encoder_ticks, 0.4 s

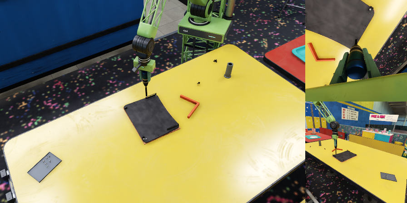R joints 5 40 100 0 39 -8, 870 -64 945, 1 0 -100, 6 -100 0, 36. Torso joints 630. Base. Camera 1854 472 1971, -61 -31 -73, -42 91 -3
2099,2502,3188,2048,2494,1957,36,630,0,0,2048

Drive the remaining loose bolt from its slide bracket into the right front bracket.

2102,2501,3179,2048,2503,1972,0,630,0,0,2048
